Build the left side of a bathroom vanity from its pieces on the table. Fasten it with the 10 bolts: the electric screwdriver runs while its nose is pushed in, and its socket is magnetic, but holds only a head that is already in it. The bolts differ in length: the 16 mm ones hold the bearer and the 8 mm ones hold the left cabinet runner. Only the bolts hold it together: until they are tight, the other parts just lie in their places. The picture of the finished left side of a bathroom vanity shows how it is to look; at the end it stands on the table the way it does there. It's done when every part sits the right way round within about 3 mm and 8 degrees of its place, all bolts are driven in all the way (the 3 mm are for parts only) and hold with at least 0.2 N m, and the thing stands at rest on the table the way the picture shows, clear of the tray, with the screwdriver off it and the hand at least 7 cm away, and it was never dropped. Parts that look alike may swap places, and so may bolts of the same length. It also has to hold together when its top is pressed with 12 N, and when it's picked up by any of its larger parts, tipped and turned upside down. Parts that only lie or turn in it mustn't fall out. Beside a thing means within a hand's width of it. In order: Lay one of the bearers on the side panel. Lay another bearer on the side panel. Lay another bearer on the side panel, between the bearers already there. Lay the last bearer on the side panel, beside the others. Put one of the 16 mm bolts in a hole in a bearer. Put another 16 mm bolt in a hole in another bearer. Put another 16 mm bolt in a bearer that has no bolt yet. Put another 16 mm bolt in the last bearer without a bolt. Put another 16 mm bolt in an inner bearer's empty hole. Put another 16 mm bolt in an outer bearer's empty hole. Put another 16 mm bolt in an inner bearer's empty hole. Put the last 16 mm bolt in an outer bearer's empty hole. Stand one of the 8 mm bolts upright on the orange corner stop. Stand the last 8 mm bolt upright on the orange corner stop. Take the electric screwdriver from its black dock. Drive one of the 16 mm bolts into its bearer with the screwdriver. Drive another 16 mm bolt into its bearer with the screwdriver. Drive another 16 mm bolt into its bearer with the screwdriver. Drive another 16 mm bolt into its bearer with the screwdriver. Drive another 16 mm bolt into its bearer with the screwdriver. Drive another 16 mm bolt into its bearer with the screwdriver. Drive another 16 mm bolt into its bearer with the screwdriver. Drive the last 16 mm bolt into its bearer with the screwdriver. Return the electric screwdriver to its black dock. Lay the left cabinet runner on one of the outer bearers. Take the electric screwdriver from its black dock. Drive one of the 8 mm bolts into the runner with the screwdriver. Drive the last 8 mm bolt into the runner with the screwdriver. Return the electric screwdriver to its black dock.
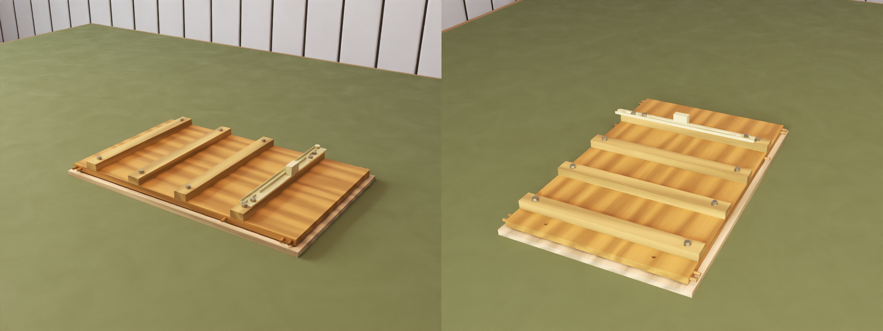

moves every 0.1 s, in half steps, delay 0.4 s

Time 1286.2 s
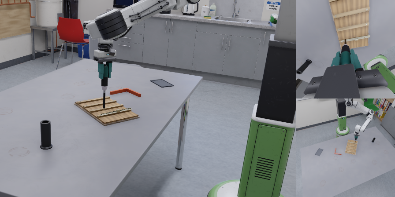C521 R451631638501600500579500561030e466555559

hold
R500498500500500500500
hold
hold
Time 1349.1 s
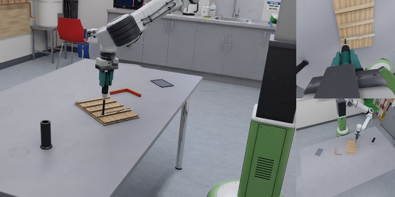C521 R454636631493599511579499562030e479558547

R517504483515500511500
R514506483515500511500
R514506483515500511500
R512506484514500509500
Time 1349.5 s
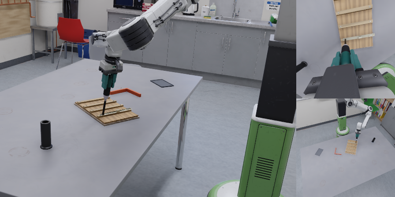C521 R457637627484597521579499562030e491558538

R506502492
R502498496
R502492499
R504484502501502502500
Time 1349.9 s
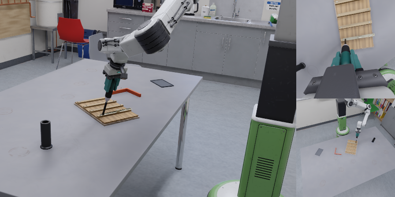C521 R460639623477592531579499562030e503558532

R505472515498506501500
R505464536494512502500
R504468565490522504500
R504476587487528503500
